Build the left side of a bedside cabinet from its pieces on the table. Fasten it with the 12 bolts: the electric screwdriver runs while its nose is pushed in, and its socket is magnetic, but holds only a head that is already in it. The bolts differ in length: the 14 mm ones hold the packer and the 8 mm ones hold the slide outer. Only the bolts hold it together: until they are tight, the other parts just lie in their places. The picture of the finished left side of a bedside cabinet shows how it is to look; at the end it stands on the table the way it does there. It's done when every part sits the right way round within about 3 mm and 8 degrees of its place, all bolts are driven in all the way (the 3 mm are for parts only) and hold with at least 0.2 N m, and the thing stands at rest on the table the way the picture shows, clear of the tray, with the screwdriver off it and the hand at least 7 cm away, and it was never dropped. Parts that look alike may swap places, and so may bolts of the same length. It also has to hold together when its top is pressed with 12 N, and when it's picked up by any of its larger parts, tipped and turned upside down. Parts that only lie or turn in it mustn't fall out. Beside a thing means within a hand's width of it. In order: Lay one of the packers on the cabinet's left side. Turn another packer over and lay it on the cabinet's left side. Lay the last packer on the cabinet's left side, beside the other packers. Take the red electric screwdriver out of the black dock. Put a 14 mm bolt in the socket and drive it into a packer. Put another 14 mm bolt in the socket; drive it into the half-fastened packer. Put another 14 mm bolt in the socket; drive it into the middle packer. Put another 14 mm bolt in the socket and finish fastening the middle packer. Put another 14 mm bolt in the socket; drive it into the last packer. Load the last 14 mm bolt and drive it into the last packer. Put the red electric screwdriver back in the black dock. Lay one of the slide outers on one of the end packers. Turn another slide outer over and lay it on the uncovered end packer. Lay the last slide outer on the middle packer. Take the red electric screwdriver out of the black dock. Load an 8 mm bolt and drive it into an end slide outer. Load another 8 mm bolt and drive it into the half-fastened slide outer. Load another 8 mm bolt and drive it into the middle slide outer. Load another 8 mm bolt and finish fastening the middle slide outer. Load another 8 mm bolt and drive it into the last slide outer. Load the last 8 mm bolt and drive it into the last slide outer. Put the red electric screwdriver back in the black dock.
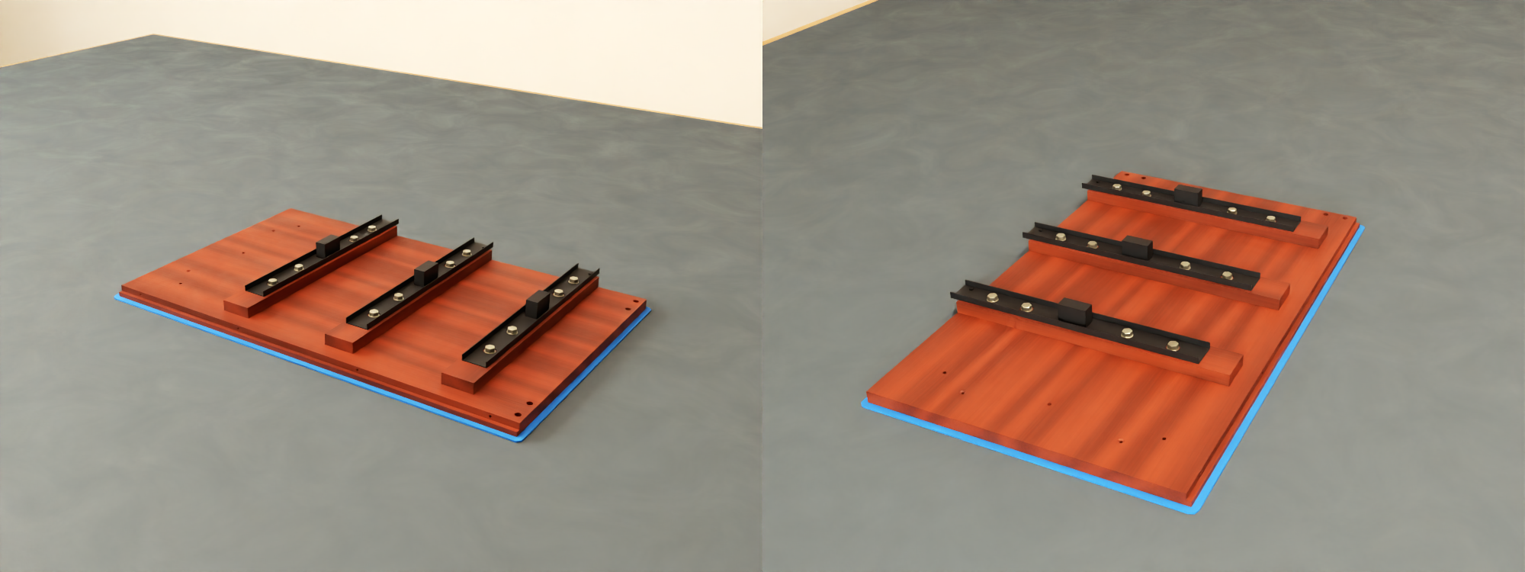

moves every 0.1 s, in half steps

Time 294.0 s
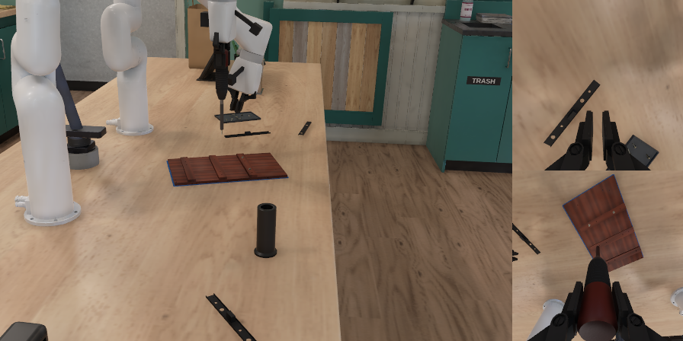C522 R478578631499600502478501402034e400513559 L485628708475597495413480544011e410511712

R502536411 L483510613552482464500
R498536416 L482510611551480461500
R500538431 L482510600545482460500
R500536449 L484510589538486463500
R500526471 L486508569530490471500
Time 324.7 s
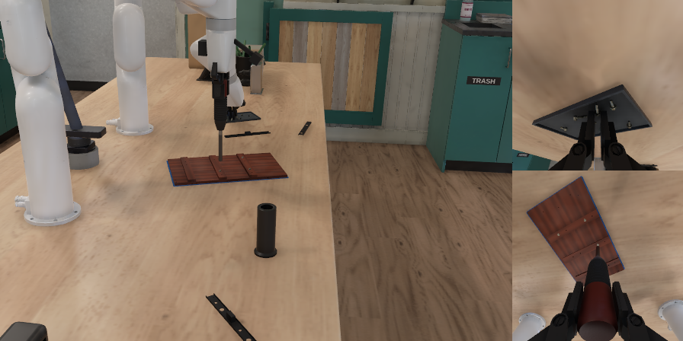C522 R479592611499600501478501403034e391511553 L480646748512591541402503521006e413512717

hold
hold
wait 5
L502498498
L502494500
L499488504
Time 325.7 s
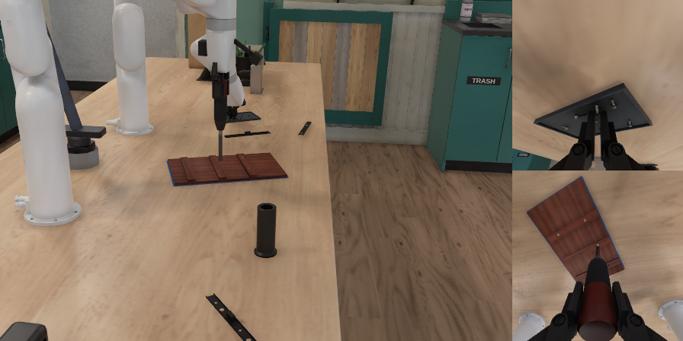C522 R479592611499600501478501403034e391511553 L481645748512591541402504521006e412512716

L494486509
L491488513
L491494516
L491502515
L494508511
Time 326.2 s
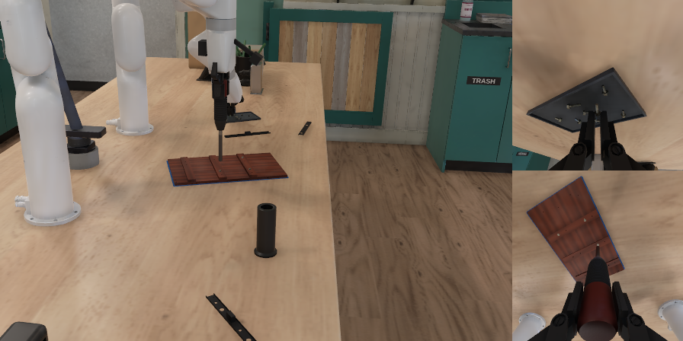C522 R479592611499600501478501403034e391511553 L479644752512591541402504521006e409511716

L495512505
L498512502
L500508500
hold
hold
L500502500
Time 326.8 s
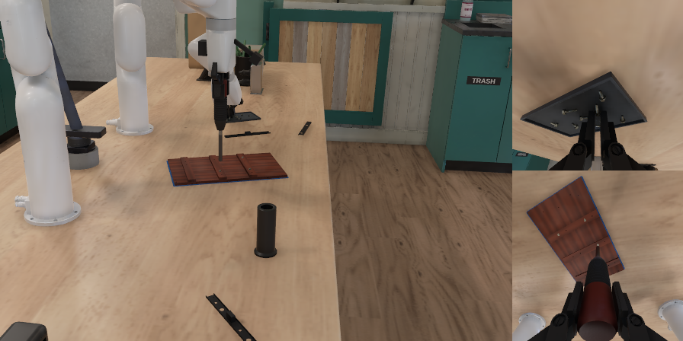C522 R479592611499600501478501403034e391511553 L478646752512591541402504521006e412511717

hold
hold
hold
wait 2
L500500500500500500504
hold
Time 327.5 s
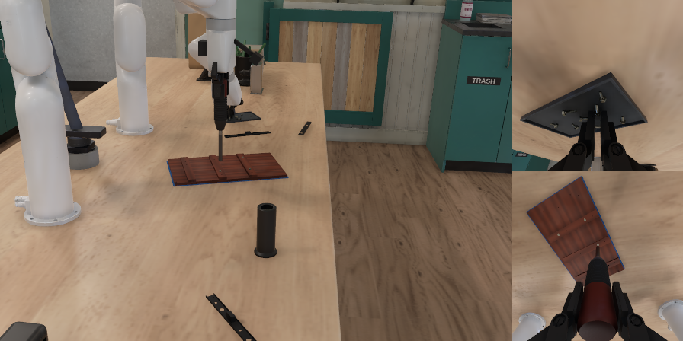C522 R479592611499600501478501403034e391511553 L478646752512591541402504521009e412512717

hold
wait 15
L500498500
L500494500
L500488500500502502503
L500482500499510506500
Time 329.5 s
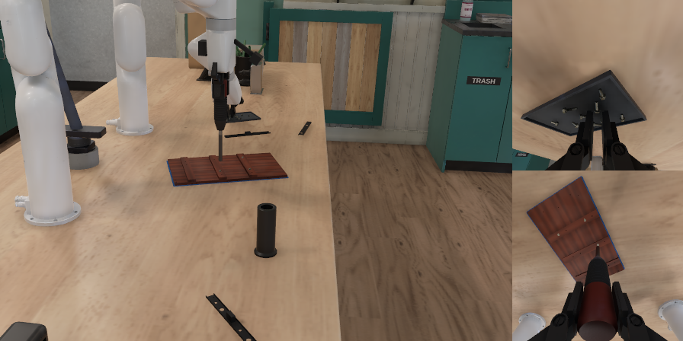C522 R479592611499600501478501403034e391511553 L478645752512591541402503521010e410511717

L500478500496522511500
L500480500492538519500
L502484500491554523495
L500488500491564527500
L500490500488570528500
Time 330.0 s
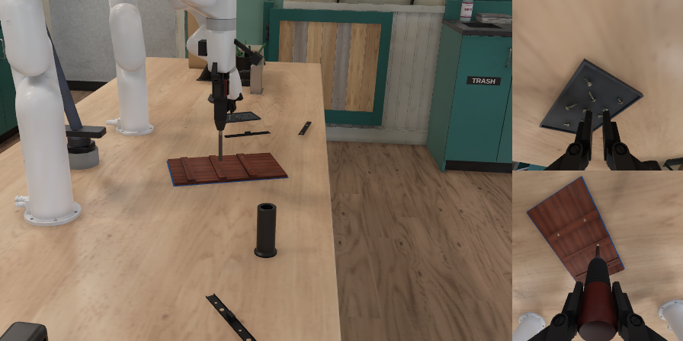C522 R479592611499600501478501403034e391511553 L478641752509595531418490556008e405510716

L500490500487574526500
L502492500487576524500
L502492502485578522500
L502492500484578521500
L500492500482578517500
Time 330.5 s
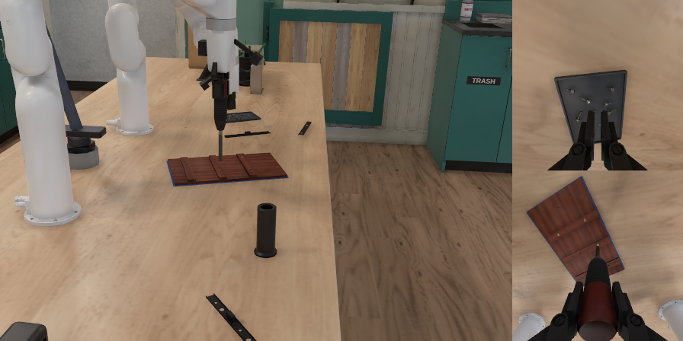C522 R479592611499600501478501403034e391511553 L479638752504599514473488595007e403510717

L502490498483580515500
L500490502484580511500
L502490500482580509500
L498492502480578506500
L502490498479580504500
